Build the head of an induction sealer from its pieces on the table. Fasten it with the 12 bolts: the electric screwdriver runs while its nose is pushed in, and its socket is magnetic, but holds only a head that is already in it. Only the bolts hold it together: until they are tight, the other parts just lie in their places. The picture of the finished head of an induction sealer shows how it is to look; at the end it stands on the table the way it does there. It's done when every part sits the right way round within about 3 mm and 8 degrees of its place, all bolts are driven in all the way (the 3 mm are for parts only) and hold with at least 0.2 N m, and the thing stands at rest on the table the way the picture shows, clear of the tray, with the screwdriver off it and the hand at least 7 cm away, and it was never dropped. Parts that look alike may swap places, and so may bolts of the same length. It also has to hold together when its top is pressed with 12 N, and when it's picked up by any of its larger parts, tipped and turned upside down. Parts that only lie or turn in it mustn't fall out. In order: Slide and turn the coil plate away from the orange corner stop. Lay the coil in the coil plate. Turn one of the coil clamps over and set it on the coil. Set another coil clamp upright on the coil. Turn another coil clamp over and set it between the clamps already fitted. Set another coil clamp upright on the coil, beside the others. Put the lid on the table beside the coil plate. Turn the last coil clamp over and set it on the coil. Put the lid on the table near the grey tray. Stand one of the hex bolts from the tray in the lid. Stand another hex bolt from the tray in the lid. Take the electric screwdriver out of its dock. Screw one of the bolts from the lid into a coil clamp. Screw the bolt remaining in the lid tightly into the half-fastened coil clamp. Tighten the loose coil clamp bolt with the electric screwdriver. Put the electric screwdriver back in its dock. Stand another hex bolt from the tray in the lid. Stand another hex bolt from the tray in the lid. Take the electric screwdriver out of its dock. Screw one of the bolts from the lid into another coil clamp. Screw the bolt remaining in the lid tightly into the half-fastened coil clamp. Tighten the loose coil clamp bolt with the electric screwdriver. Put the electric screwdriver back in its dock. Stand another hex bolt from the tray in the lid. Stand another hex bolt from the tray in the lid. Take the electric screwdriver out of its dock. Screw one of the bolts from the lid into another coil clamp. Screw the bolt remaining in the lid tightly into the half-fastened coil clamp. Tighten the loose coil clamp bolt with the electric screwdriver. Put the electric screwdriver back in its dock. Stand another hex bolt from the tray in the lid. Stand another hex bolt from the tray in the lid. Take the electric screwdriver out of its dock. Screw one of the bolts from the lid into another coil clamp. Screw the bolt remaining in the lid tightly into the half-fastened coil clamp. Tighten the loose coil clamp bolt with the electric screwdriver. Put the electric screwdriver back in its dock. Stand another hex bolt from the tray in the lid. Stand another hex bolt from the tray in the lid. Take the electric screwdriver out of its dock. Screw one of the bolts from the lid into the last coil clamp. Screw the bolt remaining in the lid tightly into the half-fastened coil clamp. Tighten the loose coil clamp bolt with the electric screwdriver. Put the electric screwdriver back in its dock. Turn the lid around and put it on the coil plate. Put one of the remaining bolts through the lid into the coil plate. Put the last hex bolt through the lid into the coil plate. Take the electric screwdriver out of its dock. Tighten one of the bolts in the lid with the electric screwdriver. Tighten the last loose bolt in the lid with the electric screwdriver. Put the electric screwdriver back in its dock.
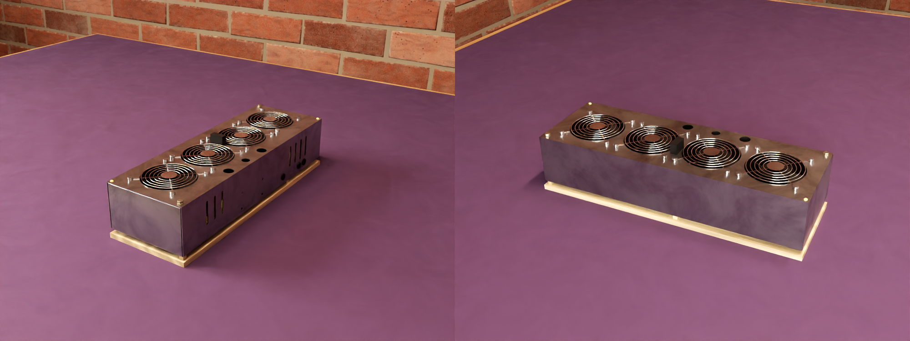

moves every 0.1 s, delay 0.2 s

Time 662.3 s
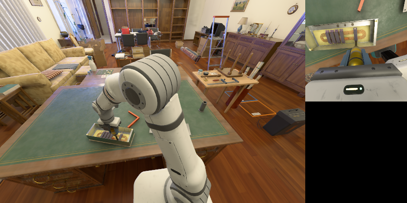C542 R439643337501600495599499486033e500529294

hold
hold
hold
hold
R500504500
